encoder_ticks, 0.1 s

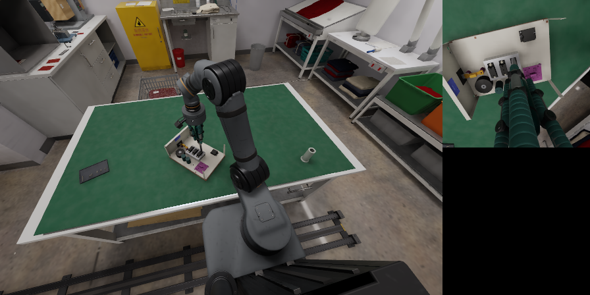R joints -4 -20 23 102 -18 65 22, 535 155 170, -2 -1 -100, -26 -96 1, 30. Torso joints 706. Base. Camera 11 152 771, 58 -13 -80, -22 -98 0
1999,1821,2314,3213,1844,2783,2299,30,706,0,0,2048

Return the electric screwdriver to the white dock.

1999,1822,2313,3210,1844,2786,2296,0,706,0,0,2048
